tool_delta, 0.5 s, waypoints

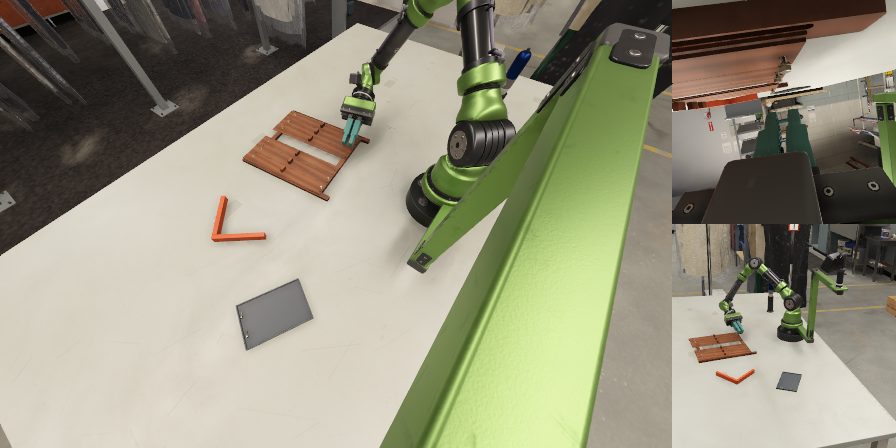R 36 468 534, -31 40 -86, 94 0 -34, 10. Camera 528, 0 88 48, 100 0 0

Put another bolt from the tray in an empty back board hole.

R442493603449528470507
